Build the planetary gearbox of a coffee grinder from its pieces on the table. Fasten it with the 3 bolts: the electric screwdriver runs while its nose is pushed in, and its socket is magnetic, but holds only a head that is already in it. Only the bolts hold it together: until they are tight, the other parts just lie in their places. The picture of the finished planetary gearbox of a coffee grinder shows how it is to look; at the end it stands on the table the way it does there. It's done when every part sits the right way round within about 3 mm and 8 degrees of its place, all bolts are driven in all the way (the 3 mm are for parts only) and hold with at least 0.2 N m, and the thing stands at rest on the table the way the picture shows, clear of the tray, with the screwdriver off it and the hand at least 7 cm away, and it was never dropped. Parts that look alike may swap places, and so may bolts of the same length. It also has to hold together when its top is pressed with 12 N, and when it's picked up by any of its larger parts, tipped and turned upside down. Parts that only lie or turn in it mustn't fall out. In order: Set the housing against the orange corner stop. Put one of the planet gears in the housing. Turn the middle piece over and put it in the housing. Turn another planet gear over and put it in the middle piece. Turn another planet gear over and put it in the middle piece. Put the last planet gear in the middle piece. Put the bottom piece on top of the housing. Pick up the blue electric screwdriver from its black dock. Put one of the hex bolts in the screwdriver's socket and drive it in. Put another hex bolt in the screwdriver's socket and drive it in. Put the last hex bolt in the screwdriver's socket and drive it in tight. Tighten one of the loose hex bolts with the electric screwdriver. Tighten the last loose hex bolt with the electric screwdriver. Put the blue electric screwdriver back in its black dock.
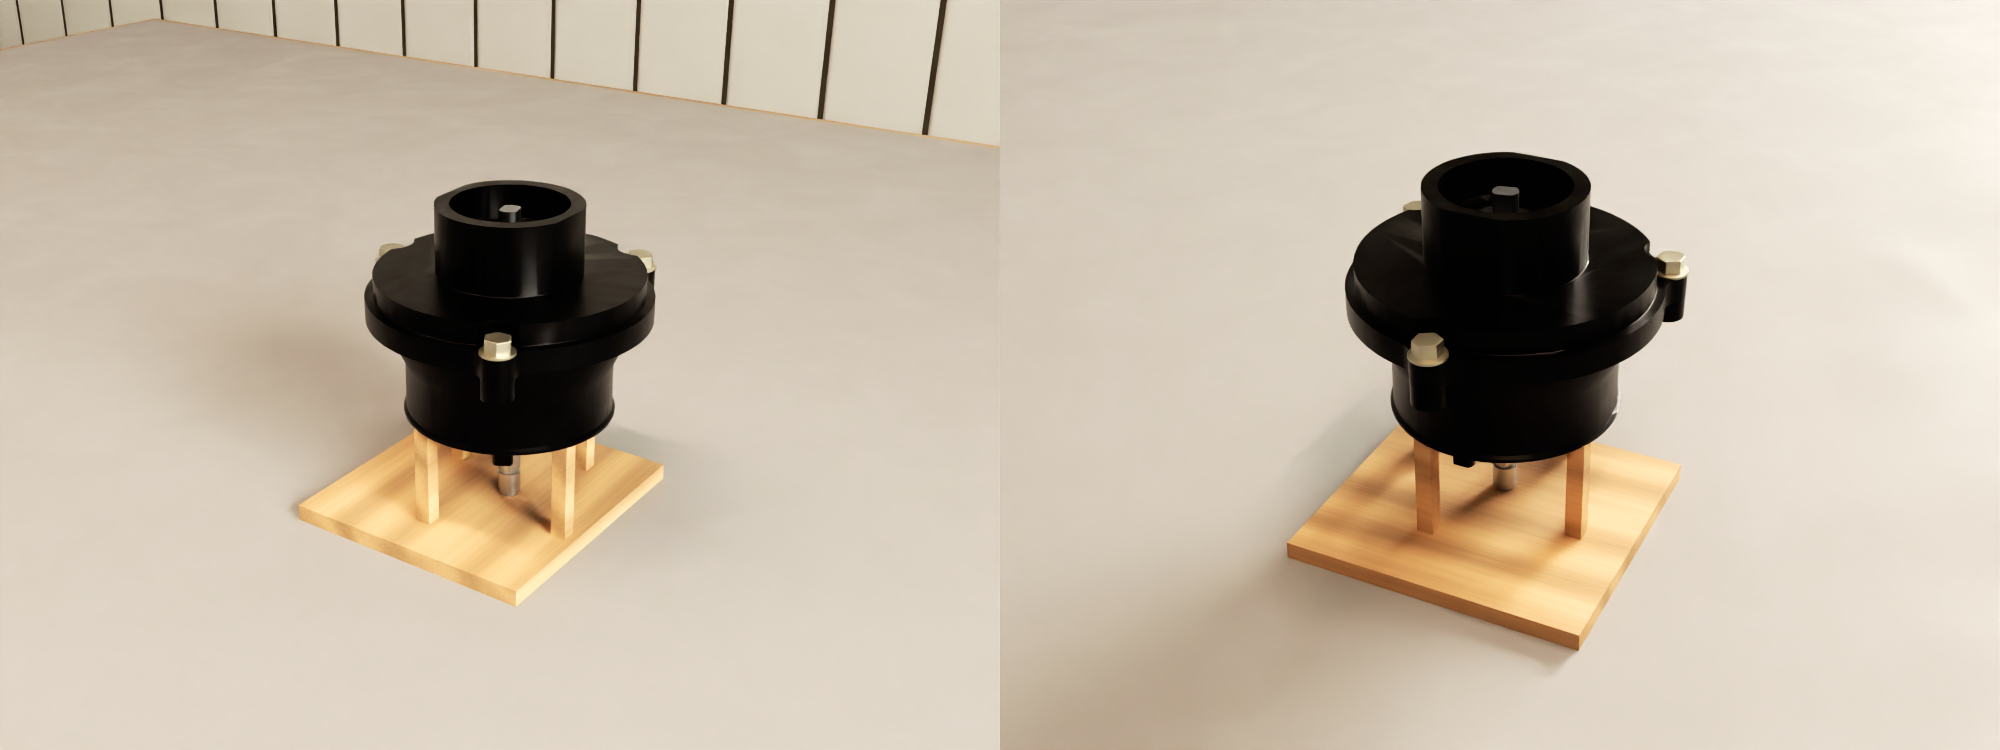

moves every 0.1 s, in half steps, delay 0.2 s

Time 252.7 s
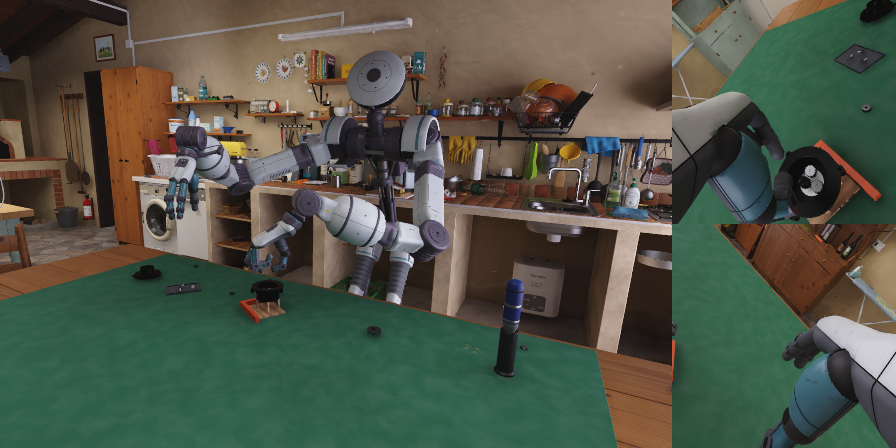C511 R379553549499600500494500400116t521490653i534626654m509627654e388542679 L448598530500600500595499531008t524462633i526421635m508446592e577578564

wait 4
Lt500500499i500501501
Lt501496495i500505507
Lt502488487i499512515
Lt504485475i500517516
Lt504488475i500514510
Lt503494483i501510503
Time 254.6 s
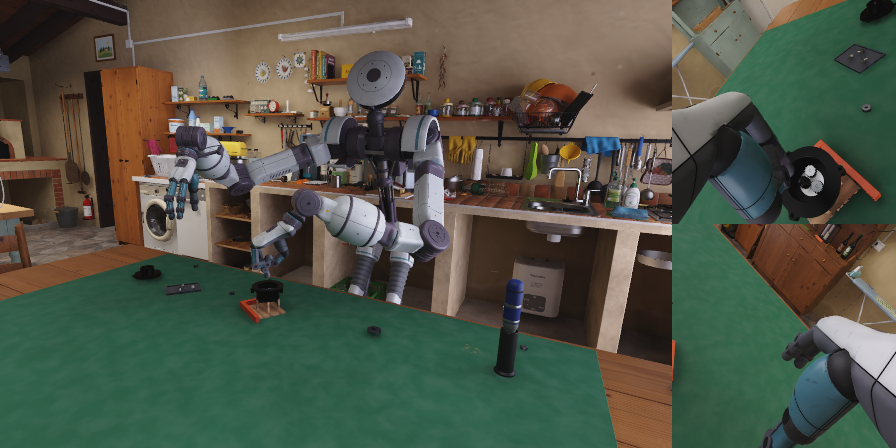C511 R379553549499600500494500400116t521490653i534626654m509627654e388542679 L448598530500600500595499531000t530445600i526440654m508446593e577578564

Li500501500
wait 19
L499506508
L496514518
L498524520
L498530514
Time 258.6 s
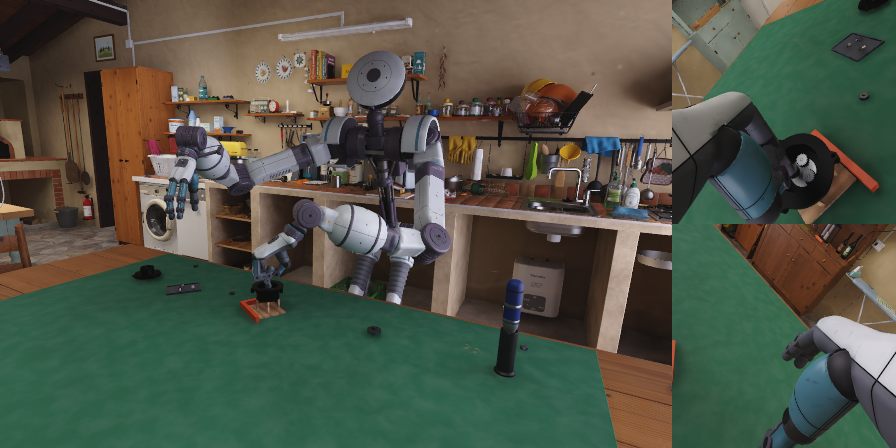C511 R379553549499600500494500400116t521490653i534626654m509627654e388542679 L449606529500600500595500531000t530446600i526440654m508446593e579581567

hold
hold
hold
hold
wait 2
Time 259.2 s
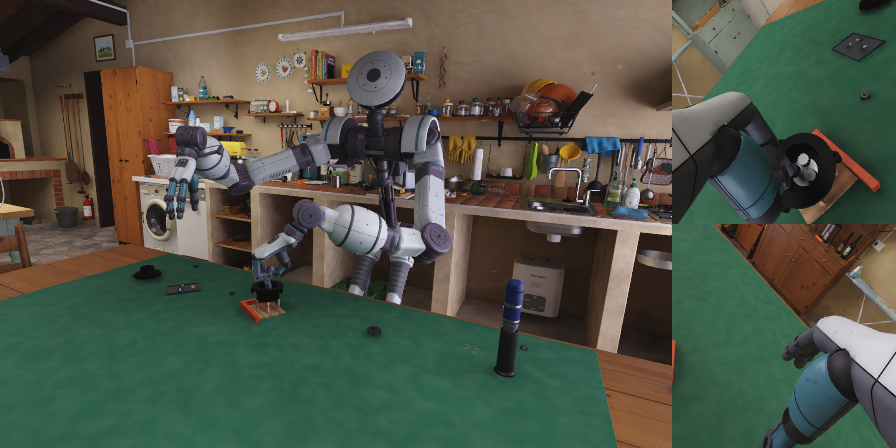C511 R379553549499600500494500400116t521490653i534626654m509627654e388542679 L449606529500600500595500531000t530446600i526440654m508446593e579581567

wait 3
L500504500
L500506500
Li500501500
L500508500
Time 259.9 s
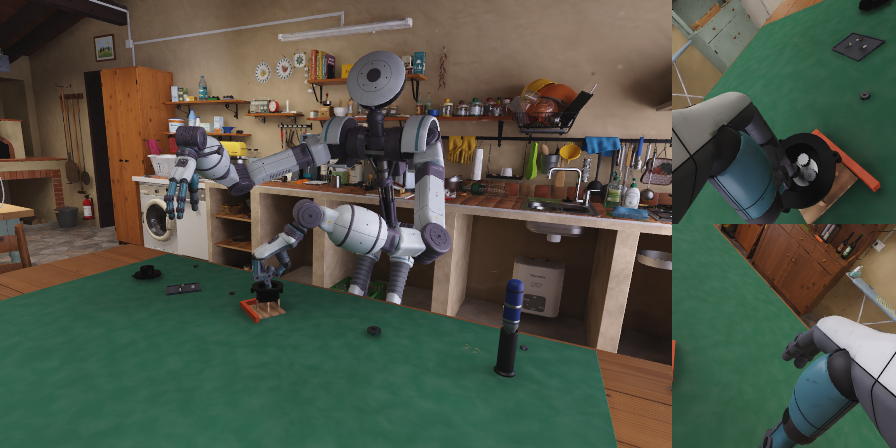C511 R379553549499600500494500400116t521490653i534626654m509627654e388542679 L449606529500600500595500531000t530446600i526440654m508446593e579581567

L502508499500500500500
L500500500
L502500499
Li500502499
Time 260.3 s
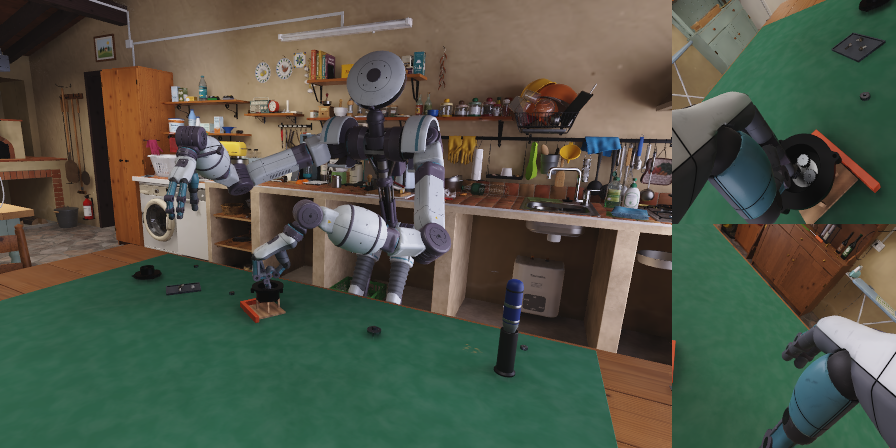C511 R379553549499600500494500400116t521490653i534626654m509627654e388542679 L448606529500600500595500531000t530445600i526440654m508446593e579581567

Li500501500
Li500501500
Li500502499
Li500501500
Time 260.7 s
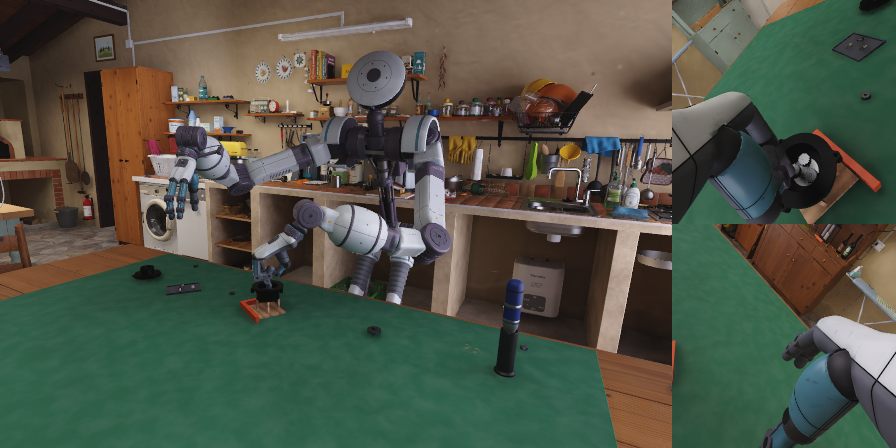C511 R380553549499600500494500400116t521490653i534626654m509627654e388542679 L449606529500600500595500531000t530445600i526442653m508446593e579581567

Li500501500
Li500499500
hold
hold
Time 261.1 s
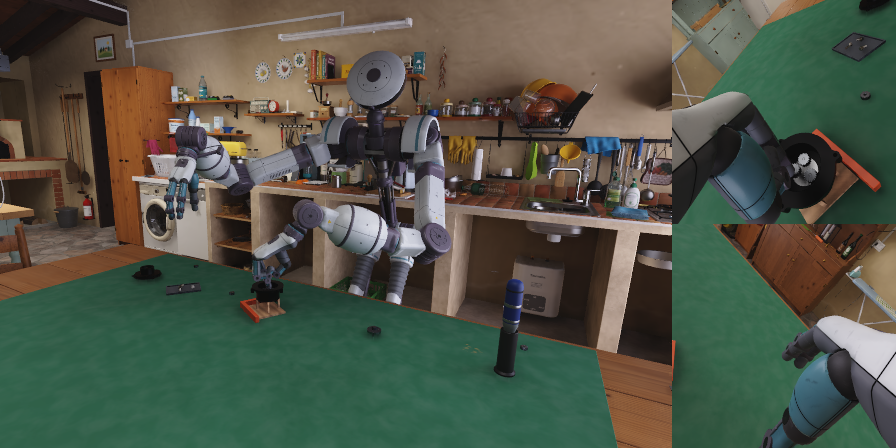C511 R379553549499600500494500400116t521490653i534626654m509627654e388542679 L449606529500600500595500531000t530446600i526441653m508446593e579581567

Li500501500
L500496500i500499501
L500488500i500501500
L500470500i499500500
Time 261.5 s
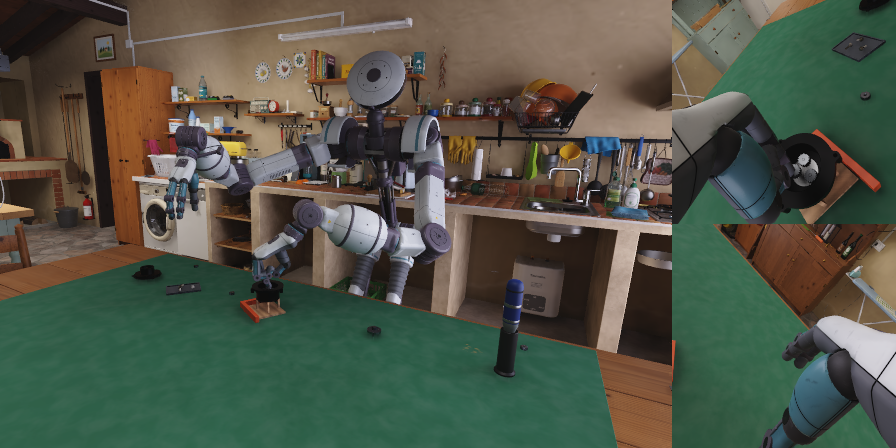C511 R379553549499600500494500400116t521490653i534626654m509627654e388542679 L449606529500600500595500531000t530445600i526441653m508446593e579581567

L500452500i500501500
L500442500
L500440500
L500452500
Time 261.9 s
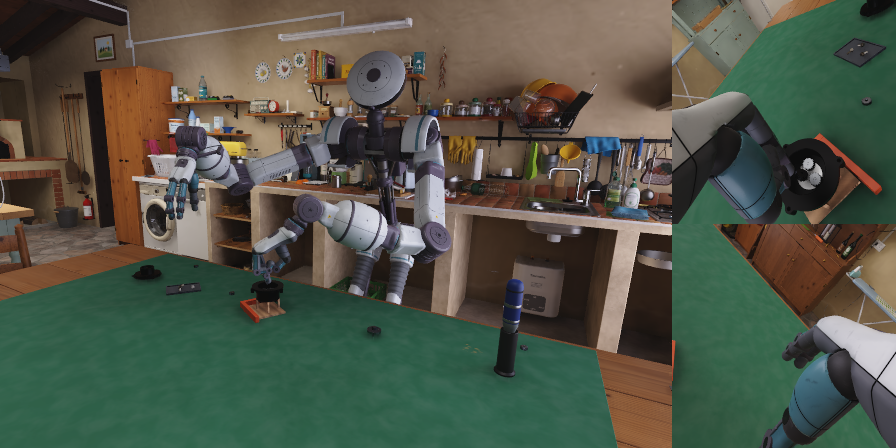C511 R379553549499600500494500400116t521490653i534626654m509627654e388542679 L449602529500600500595500531000t530445600i526440654m508446593e578579565

Li500501500
L500498500
Li500501500
hold
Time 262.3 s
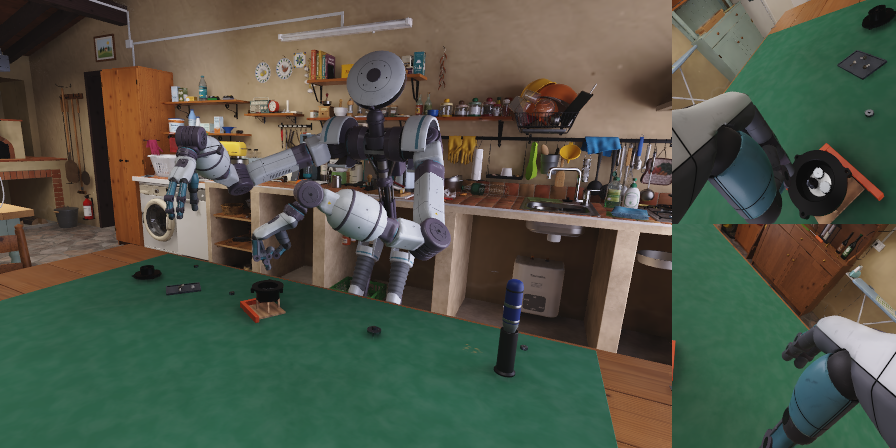C511 R379553549499600500494500400116t521490653i534626654m509627654e388542679 L449591529500600500595500531000t530445600i526440654m508446593e577576563

hold
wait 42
L495510504
L489528511
L483546518500502500500
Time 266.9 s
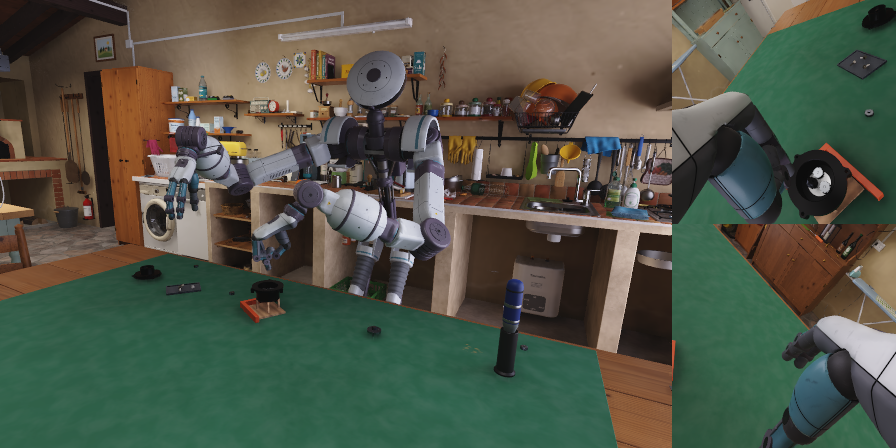C511 R379553549499600500494500400116t521490653i534626654m509627654e388542679 L449591529500600500595500531000t530445600i526441653m508446593e577576563

L483552518
L490550513
L495542506
L501532502
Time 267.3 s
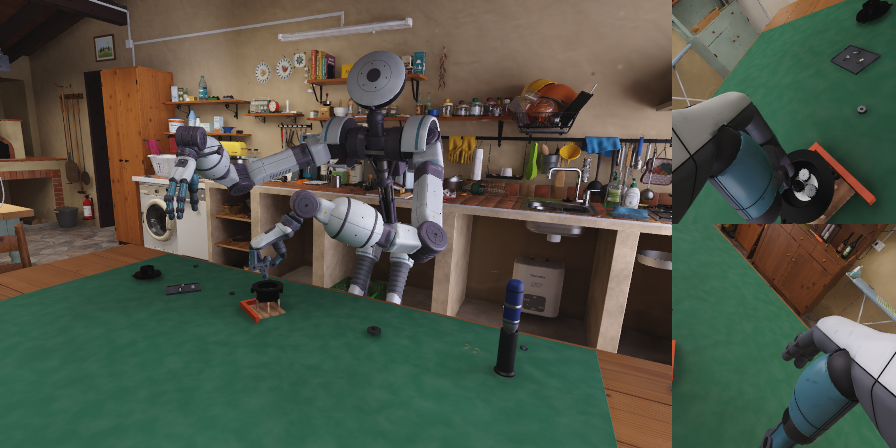C511 R379553549499600500494500400116t521490653i534626654m509627654e388542679 L446601532500600500595499531000t530445600i526441653m508446593e576579566

L503520498
L505510494
L505504494
L505500494
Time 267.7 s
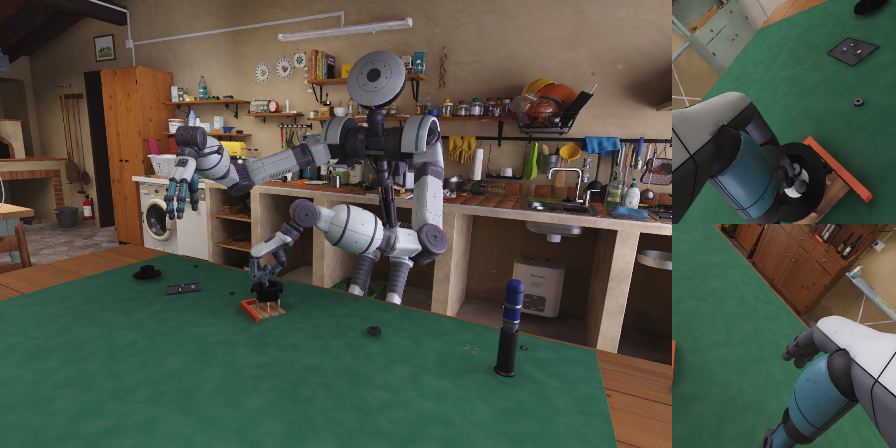C511 R380553549499600500494500400116t521490653i534626654m509627654e388542679 L446607532500600500595500531000t530445600i526441653m508446593e576582568

L507500492
L507500492
L507500492
L505500494
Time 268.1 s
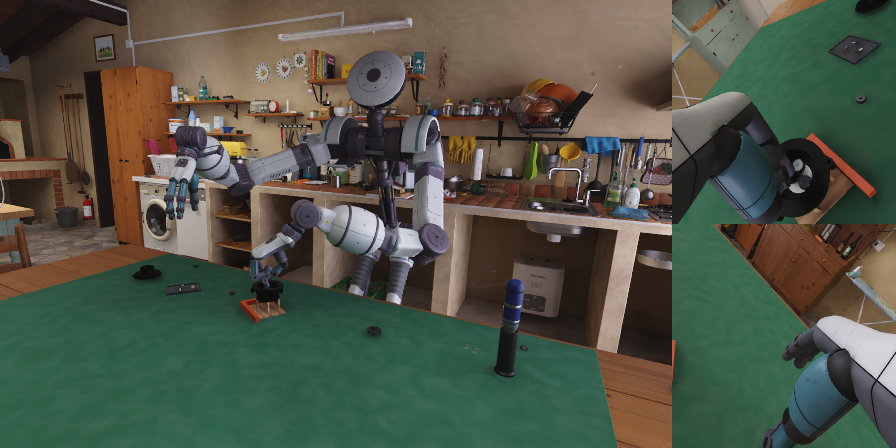C511 R379553549499600500494500400116t521490653i534626654m509627654e388542679 L447607531500600500595500531000t530445600i526441653m508446593e577582568

L505500494
L506500495
L505500496
L503500498
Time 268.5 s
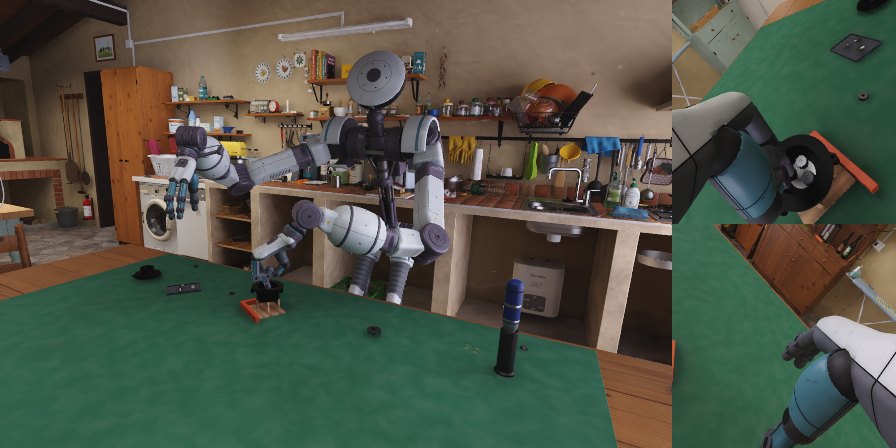C511 R379553549499600500494500400116t521490653i534626654m509627654e388542679 L448607529500600500595500531000t530445600i526441653m508446593e578581567

hold
hold
hold
hold
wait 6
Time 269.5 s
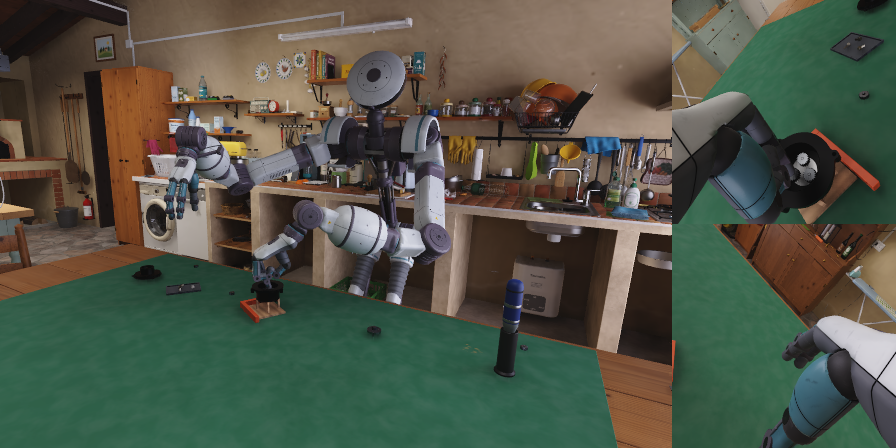C511 R379553549499600500494500400116t521490653i534626654m509627654e388542679 L449607529500600500595500531000t530445600i526441653m508446593e579581567

L500502500
hold
L500504500
hold
L500504500
hold
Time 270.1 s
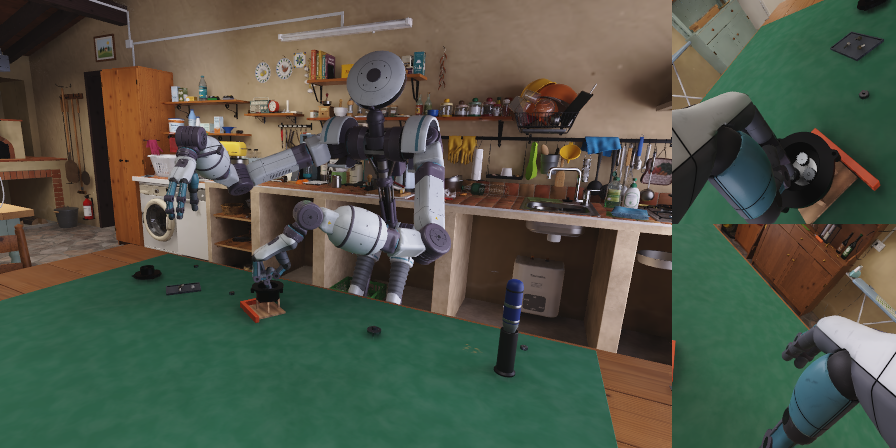C511 R379553549499600500494500400116t521490653i534626654m509627654e388542679 L449607529500600500595500531000t530445600i526441653m508446593e579581567

L498504501
hold
L500504500
hold
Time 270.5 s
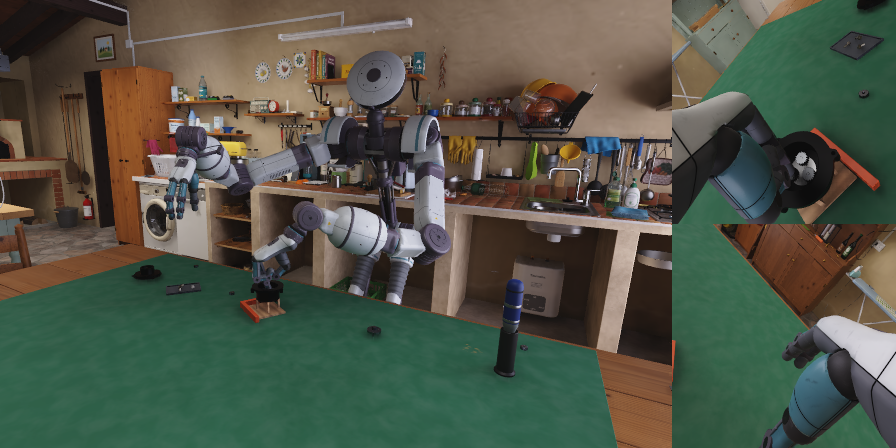C511 R379553549499600500494500400116t521490653i534626654m509627654e388542679 L449608529500600500595500531000t530445600i526441653m508446593e579582567

hold
L500504500
hold
L500500500
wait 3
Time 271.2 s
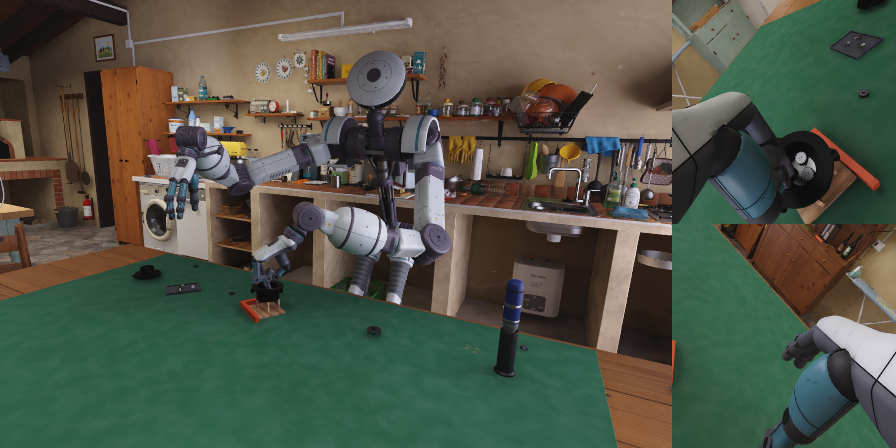C511 R379553549499600500494500400116t521490653i534626654m509627654e388542679 L448608529500600500595500531000t530445600i526441653m508446593e579582567

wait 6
Li500501500
hold
L500492500i500500499
L500482500
L500466500
L500452500i500499500
L500440500
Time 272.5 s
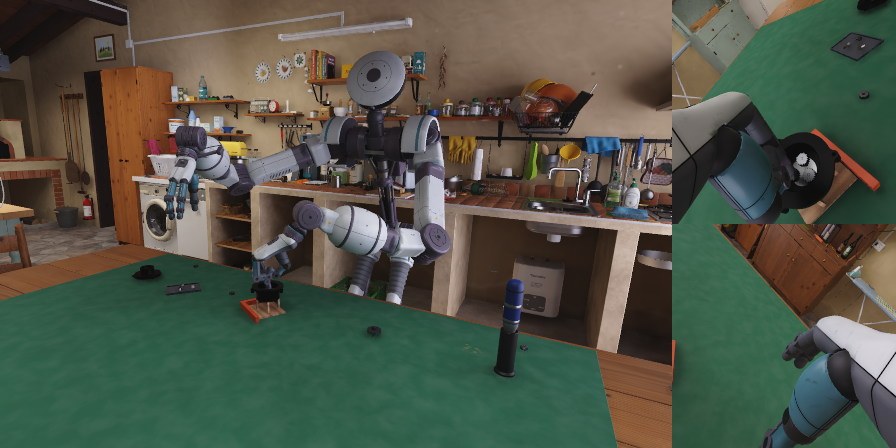C511 R379553549499600500494500400116t521490653i534626654m509627654e388542679 L449606529500600500595500531000t530446600i526441653m508446593e579581567

L500438500
L500458500
hold
hold
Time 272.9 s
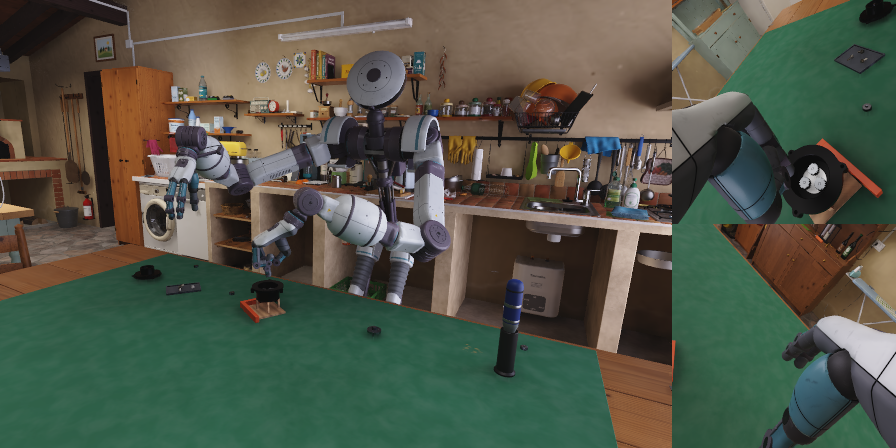C511 R379553549499600500494500400116t521490653i534626654m509627654e388542679 L449595529500600500595500531000t530446600i526441653m508446593e577578564

L500500500
hold
hold
hold
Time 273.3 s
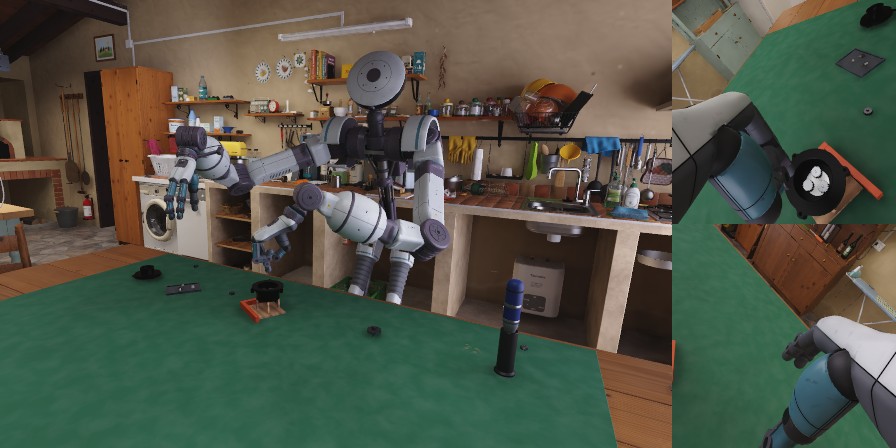C511 R379553549499600500494500400116t521490653i534626654m509627654e388542679 L449593529500600500595500531000t530446600i526441653m508446593e577577563

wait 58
Lt500499505i499491502m500500503
Lt498504528i498471506m499497521
Lt495529550i502448504m498474548
Lt493559547i505442500m500446555
Lt494562526i506455496m501434541
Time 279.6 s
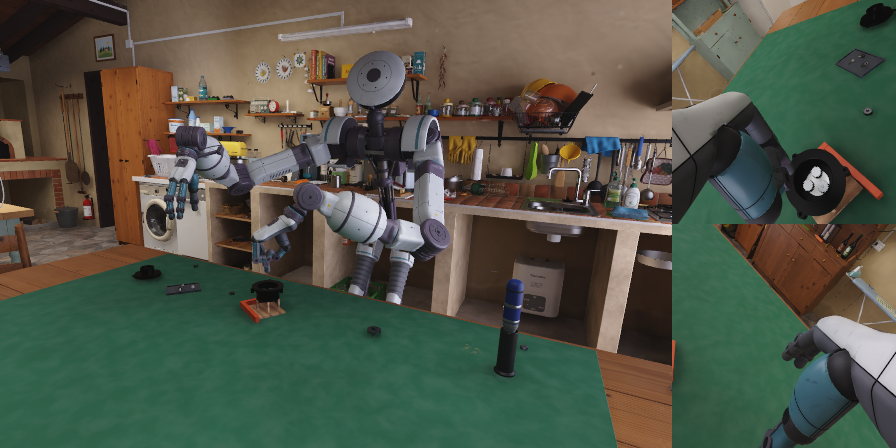C511 R379553549499600500494500400116t521490653i534626654m509627654e388542679 L449593529500600500595500531000t529446607i525434656m508446598e577577563

Lt497540505i507473495m502447515
Lt499517498m502471502
Lt500507499
hold
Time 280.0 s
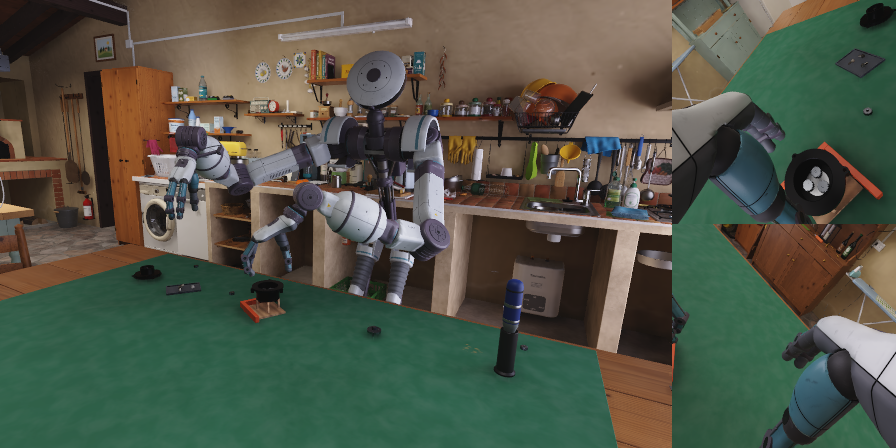C511 R379553549499600500494500400116t521490653i534626654m509627654e388542679 L449593529500600500595500531099t522503654i530378656m508389655e577577563

hold
hold
hold
Li500498499
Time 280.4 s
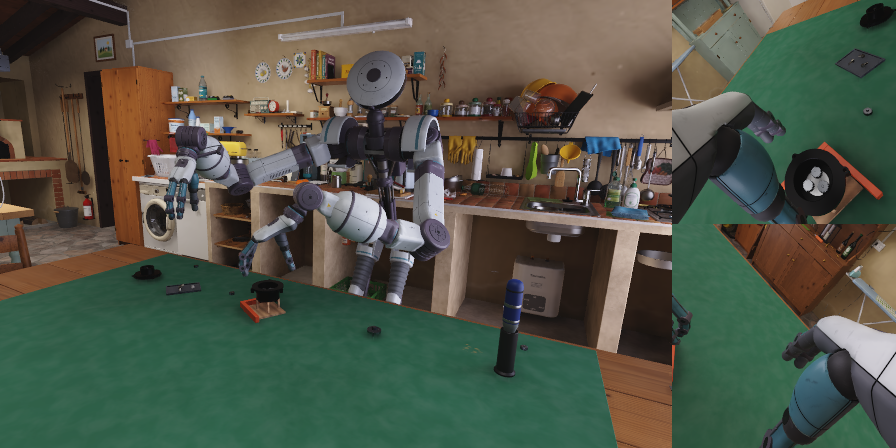C511 R379553549499600500494500400116t521490653i534626654m509627654e388542679 L449593529500600500595500531119t522513652i534372654m509370655e577577563

hold
hold
hold
hold
hold
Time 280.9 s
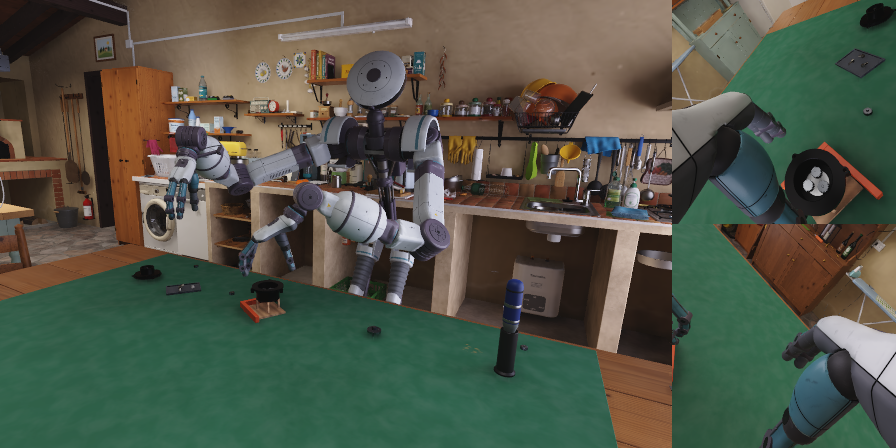C511 R379553549499600500494500400116t521490653i534626654m509627654e388542679 L449593529500600500595500531119t522514652i533374655m509370655e577577563

Lt499495501i500498499
L506502495501498502500t499491502i500501500m500504500
L517506487t500489501i500504499m500507500
L540512474500496500500t500489500i501506499m500510500
L559516462500492500500t500489500m500511500
L573520451500490500500t500490500i500506499m500511500
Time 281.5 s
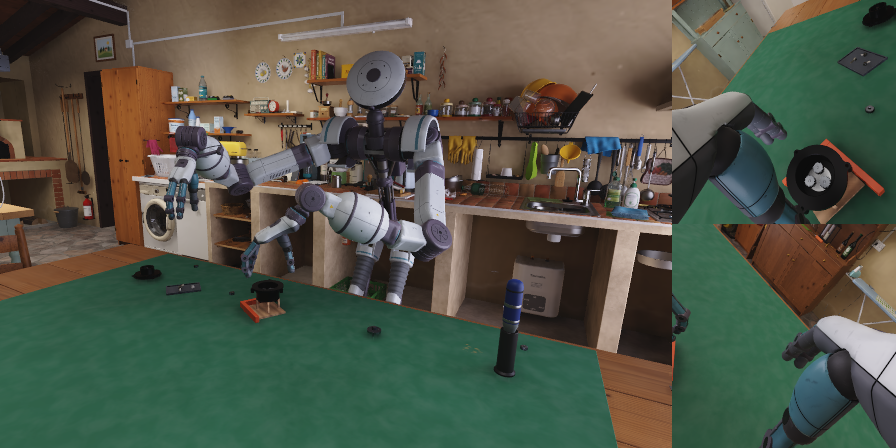C511 R379553549499600500494500400116t521490653i534626654m509627654e388542679 L451594527500600501595500532106t521504654i533380656m509375655e578577563

L578522447500488500500t500490500i500508500m500511500
L581524445500488500500t500489500i500510500m500511500
L584524442500488500500t500489500i500511500m500511500
L587524440500488500500t500490500i500511500m500511500
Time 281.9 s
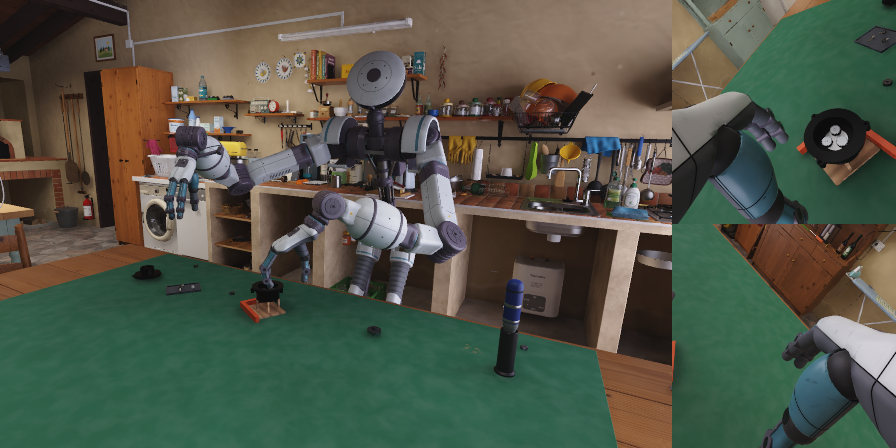C511 R380553549499600500494500400116t521490653i534626654m509627654e388542679 L467598517499600500592500539082t522491653i534389655m509389655e590579564

L589524439500488500500t500491500i500511500m500512500
L589524439500488500500t500503500i500501500m500501500
L589526439499488498500t500492499i500505499m500505499
L590524440499488498500t501478496i499511498m499511497
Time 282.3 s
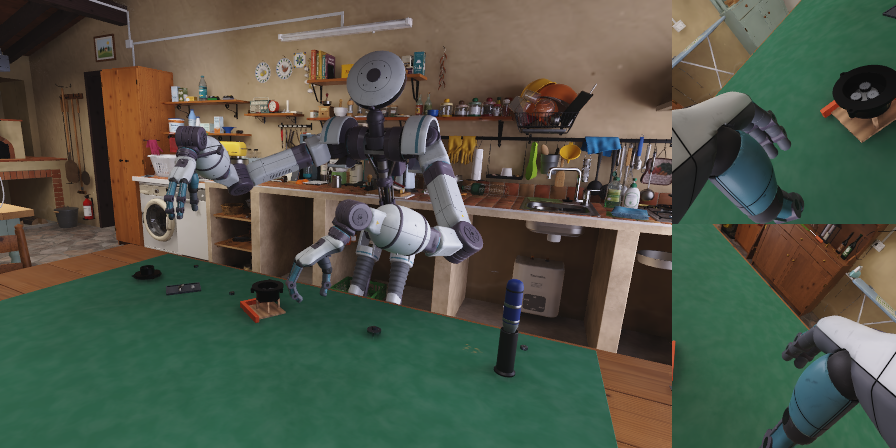C511 R379553549499600500494500400116t521490653i534626654m509627654e388542679 L485603504499600501588500547056t521479653i534402655m509403655e605579565

L590524440500488500500t503464491i498519497m499518495e559486505
L589522439500488500500t503469491i499517497m499517496
L589526441500488500500t499516503i501495501m501494502
L585526444500488500500m501489504
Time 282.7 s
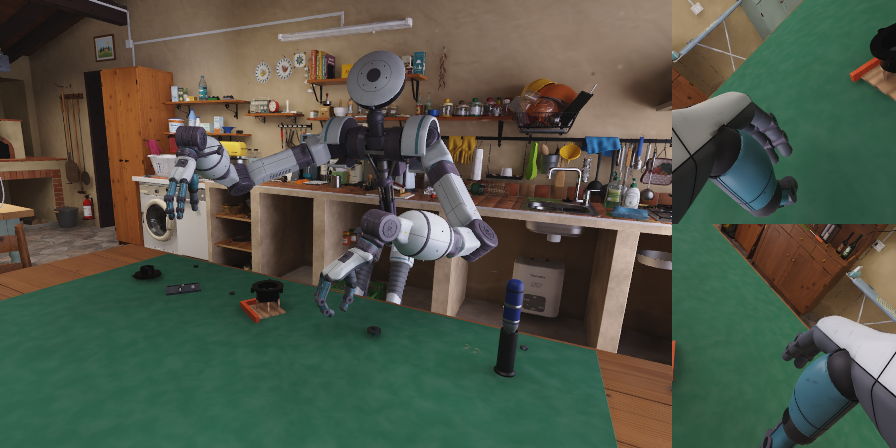C511 R379553549499600500494500400116t521490653i534626654m509627654e388542679 L504608490499600500584501554019t523455648i532416653m508416651e617577566

L583522443500488500500
L576522448499488498500i500496501m500496501
L573520451499490498500
L556516461500492500500
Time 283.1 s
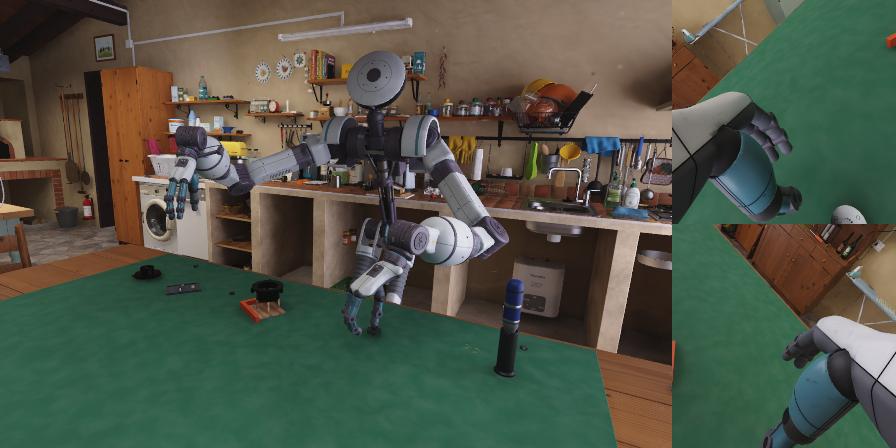C511 R379553549499600500494500400116t521490653i534626654m509627654e388542679 L520613480499600501580500561046t521474653i534408654m509408654e627574567

L538510473500494500500
L517506487
L506502495
hold
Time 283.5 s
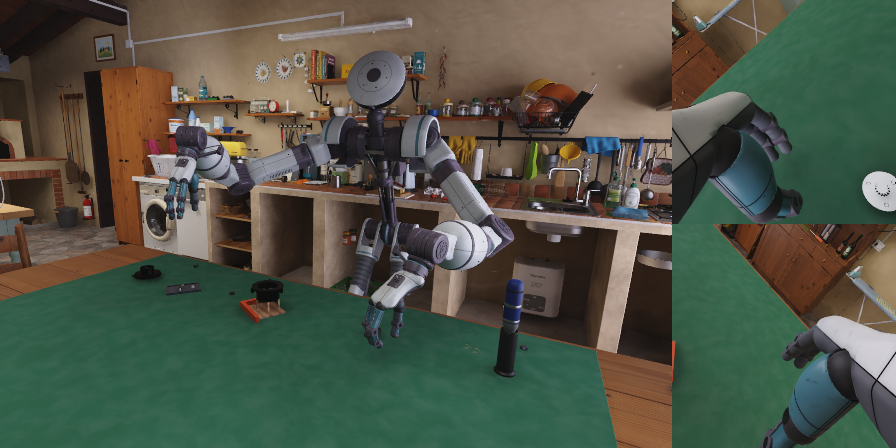C511 R380553549499600500494500400116t521490653i534626654m509627654e388542679 L533616471499600501575500566050t521477653i533407655m509407654e631573568

hold
hold
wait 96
L497500510
L496500524
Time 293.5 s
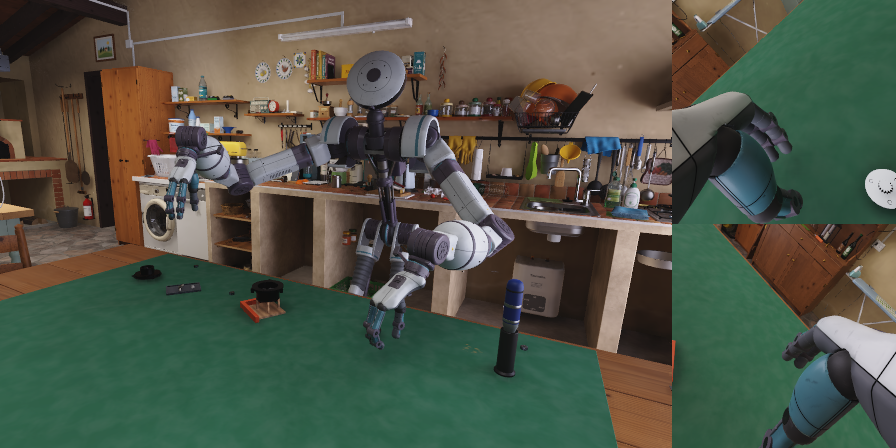C511 R379553549499600500494500400116t521490653i534626654m509627654e388542679 L533616470499600501575500566050t521477653i533407655m509407654e631573568

L493502546
L489502564
L486502579
L485504585
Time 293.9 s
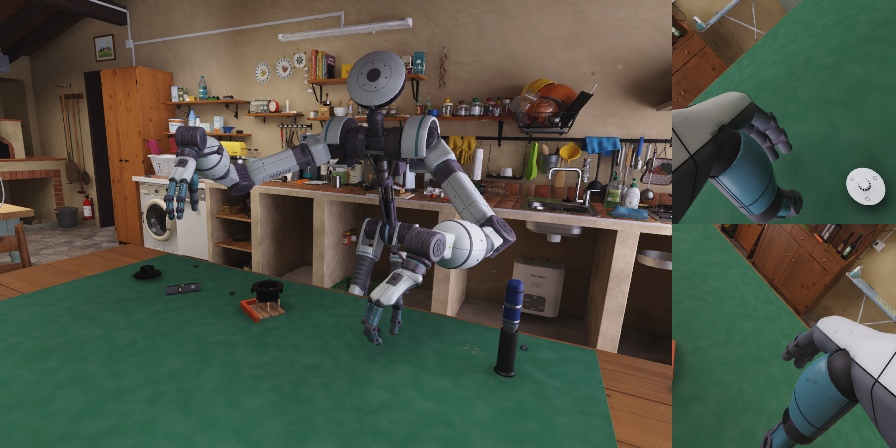C511 R379553549499600500494500400116t521490653i534626654m509627654e388542679 L532617477499600500575500566050t521477653i533407655m509407654e634574570

L484510578500500500500
L485518562
L492524539
L496528518
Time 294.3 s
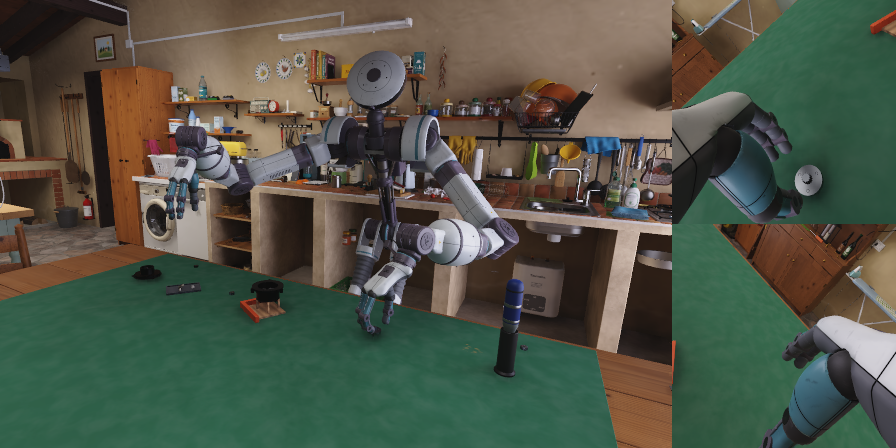C511 R380553549499600500494500400116t521490653i534626654m509627654e388542679 L529618494499600499575501566050t521477653i533407655m509407654e640577577

L498522504
L498514501
L500508500
hold
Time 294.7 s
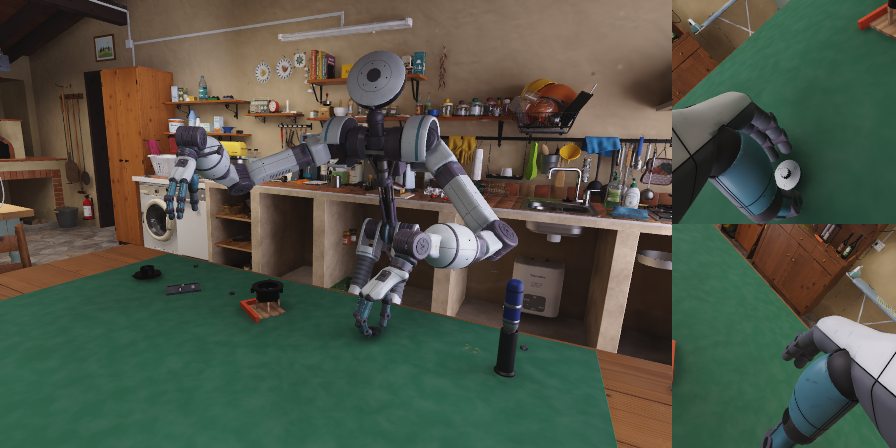C511 R379553549499600500494500400116t521490653i534626654m509627654e388542679 L528623498499600500575500566050t521477653i533407655m509407654e641580580

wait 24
L502502499
L503504500
hold
L500504500
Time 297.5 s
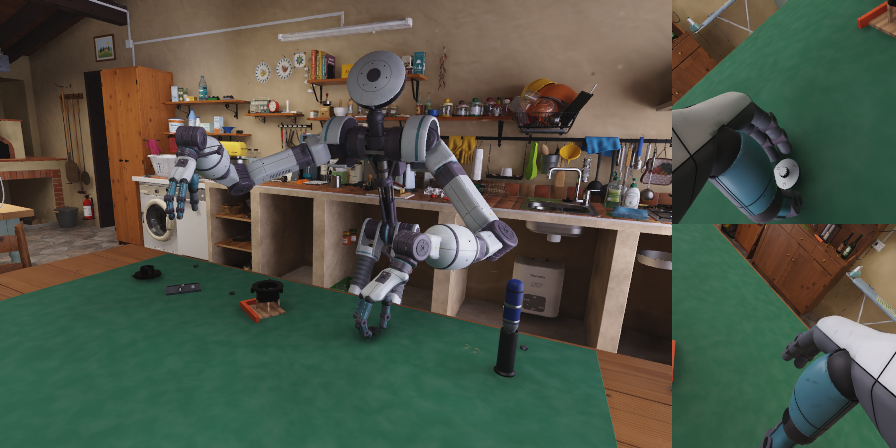C511 R379553549499600500494500400116t521490653i534626654m509627654e388542679 L528624498499600500575500566050t521477653i533407655m509407654e641580581

hold
L500504500
L500504500
hold
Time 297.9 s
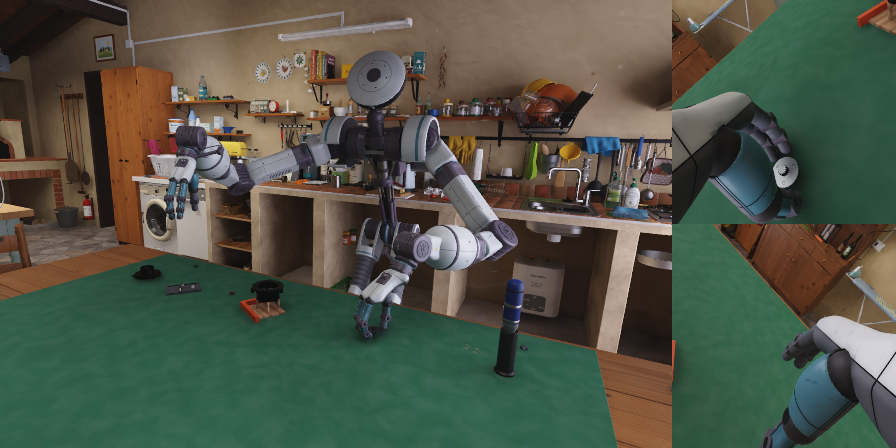C511 R379553549499600500494500400116t521490653i534626654m509627654e388542679 L528624498499600500575500566050t521477653i533407655m509407654e641580581

L500500500
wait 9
Lt500498500i500501500m500501500
Lt500495500i500505500m500504500
L500498500t500492500i500508500m500508500
Lt500489500i500510500m500510500
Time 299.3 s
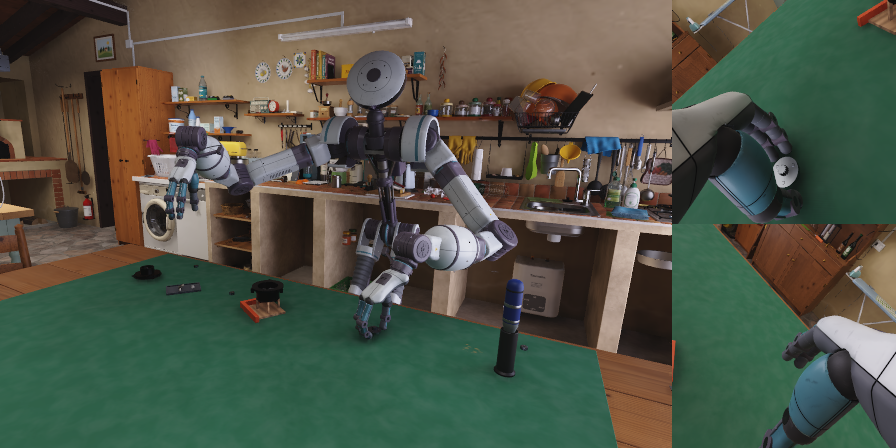C511 R379553549499600500494500400116t521490653i534626654m509627654e388542679 L528625498499600500575500566049t521477653i533407655m509407654e641580581

Lt500499500i500501500m500501500
Lt500496499i500501499m500500499
Lt501492498i500503499m500501499
Lt501489498i500505499m500504499
Lt501491498
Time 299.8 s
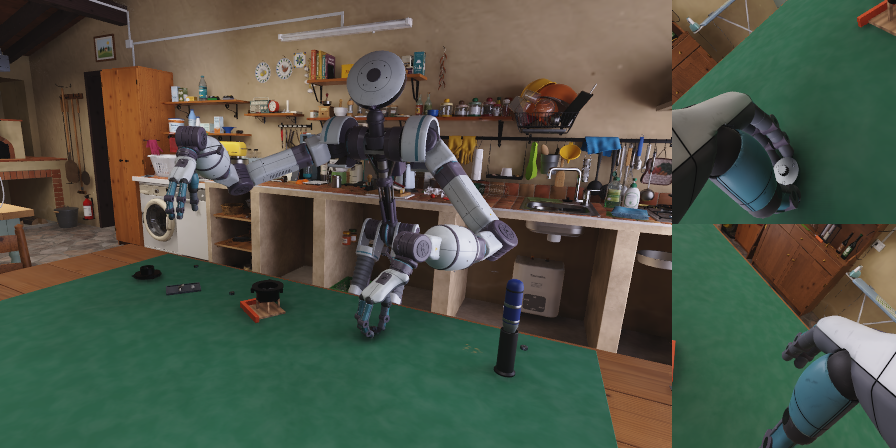C511 R379553549499600500494500400116t521490653i534626654m509627654e388542679 L528624498499600500575500566036t521471653i534414655m509414654e641580581

Lt501491498i499506499m500505499
Li499507499
Lm500505499
hold
hold
Lt500490498
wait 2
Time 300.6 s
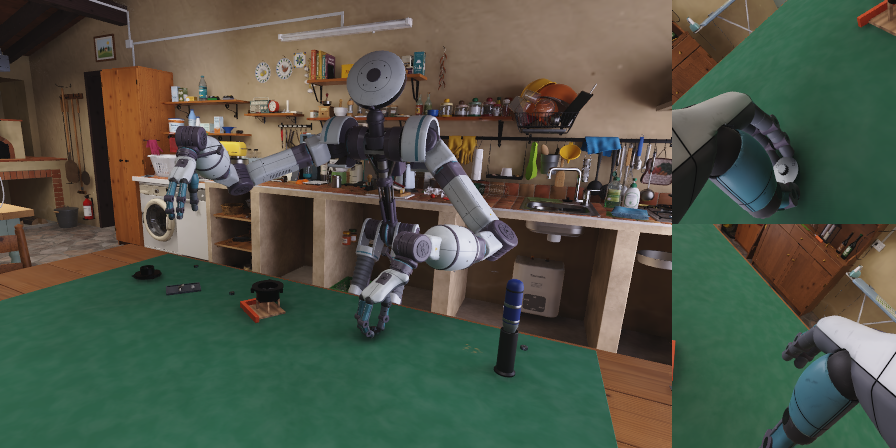C511 R379553549499600500494500400116t521490653i534626654m509627654e388542679 L528624498499600500575500566032t522468653i534415655m509415654e641580581

Lt501490498
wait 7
Lt502490498
hold
hold
hold
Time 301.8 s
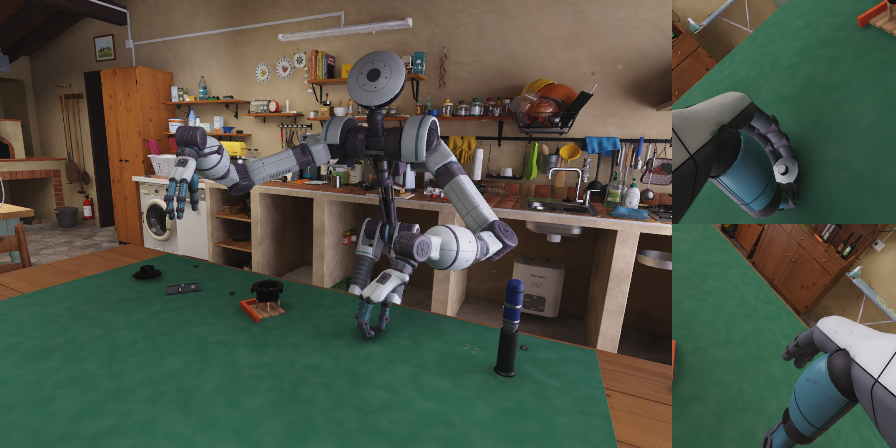C511 R379553549499600500494500400116t521490653i534626654m509627654e388542679 L528624498499600500575500566032t521468653i534416655m509415654e641580581

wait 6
Rt500502500i500497500m500498500 L500498500
R502498496502502496500t500505500i500493500m500494500 L500488500
R507496492503506490500t500508500i500491500m500491500 L498470501
R512492486502512483500t500510500i500490500m500489500 L497446500t501490498
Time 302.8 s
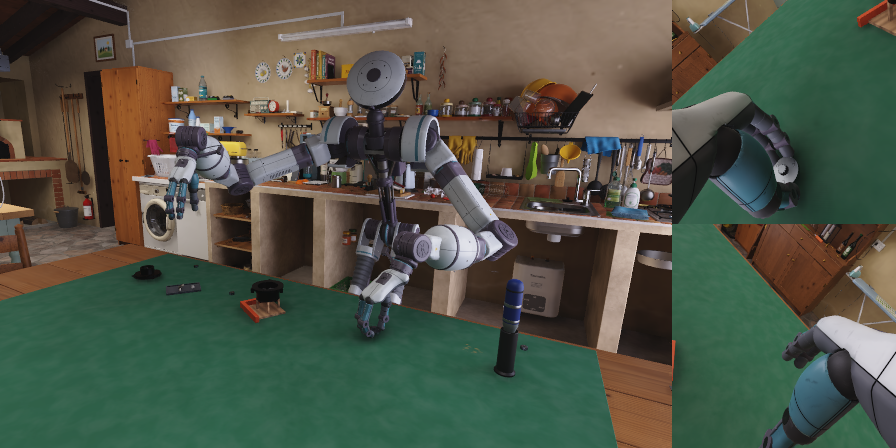C511 R379553549499600500494500400115t521491653i534626654m509626654e388542679 L528624498499600500575500566032t522468653i534416655m509415654e641580581

R517490479504516476500t500511500i500490500m500489500 L493428501501502504500
R520486477505518471500t500511500i500489500m500489500 L484422499503504510500
R522484476505520468500t500511500i500489500m500489500 L473428498503504518500
R522486476505520468500t500511500i500489500m500489500 L459432496507506525500
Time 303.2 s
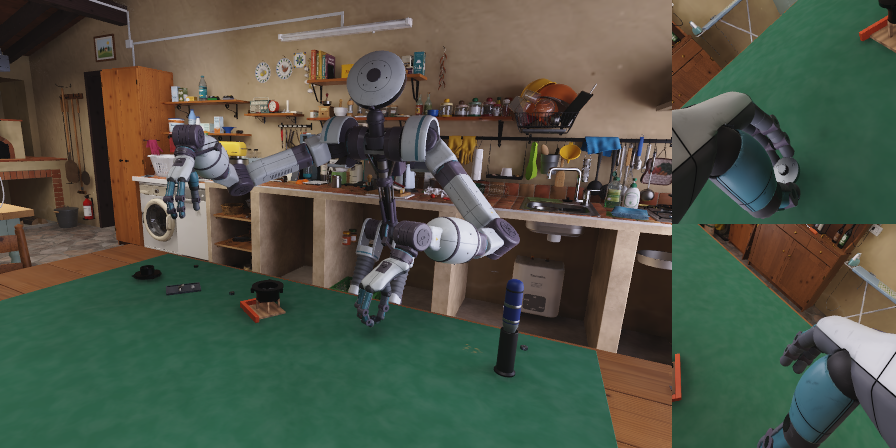C511 R382552546511599502486504401092t522502653i534613655m509614654e390542674 L527614498498600500576501565032t522468653i534416655m509415654e641578578

R522486476505520468500t500510500i500489500m500489500 L446434496507508532500
R522488476505520471500t500510500i500489500m500489500 L442436497507510535500
R520488477505520471500t500509500i500495500m500495500 L440440498508510537500
R520488477507520469500t500502500i500496500m500495500 L439440497508510537500
